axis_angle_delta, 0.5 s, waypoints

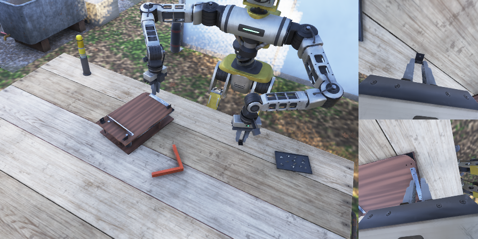R 389 -330 112, 0 1 -100, -97 24 0, 14. L 437 127 61, 1 -1 -100, 40 -92 1, 19. Base. Camera 1273 182 921, -66 -28 -70, -44 90 6

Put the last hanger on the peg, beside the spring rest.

right position: 2.0 7.0 4.4; rotation: 0.64 0.26 0.72 19.8; gripper: 1.8
left position: -1.1 -4.5 4.6; rotation: -0.37 -0.32 -0.87 28.8; gripper: 1.2
base: 0.0 0.0 0.0
